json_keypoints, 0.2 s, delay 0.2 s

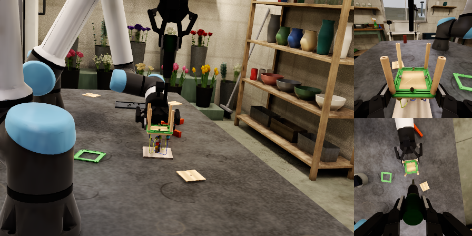R 382 -70 342, 0 -1 -100, 95 -30 0, 34. L 392 6 81, -17 -95 -26, -99 17 0, 74. Camera 67 -1169 439, 30 92 -26, 95 -28 10
{"right": {"points": [382.5, -68.2, 461.5, 356.3, -61.8, 341.5, 408.0, -78.1, 341.6]}, "left": {"points": [411.7, 119.8, 112.3, 345.5, 13.7, 81.1, 438.0, -2.5, 81.1]}}

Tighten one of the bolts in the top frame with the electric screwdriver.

{"right": {"points": [383.8, -53.2, 417.2, 362.1, -47.6, 297.3, 404.9, -59.4, 297.2]}, "left": {"points": [411.9, 120.1, 112.1, 350.4, 13.2, 81.0, 433.5, -1.4, 81.1]}}
